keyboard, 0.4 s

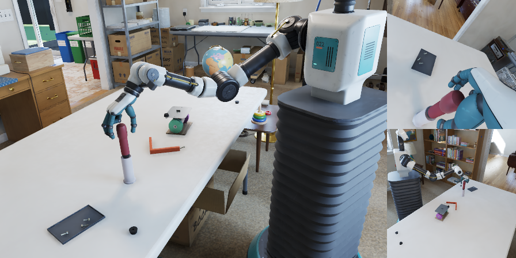R -270 474 998, -2 100 -8, -81 -6 -59, 64, tips 15 7 124, 24 86 125, 6 87 125, -10 40 66, -22 39 59. Base. Camera 682, -2 43 90, 100 4 0

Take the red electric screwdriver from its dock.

> f22 x1
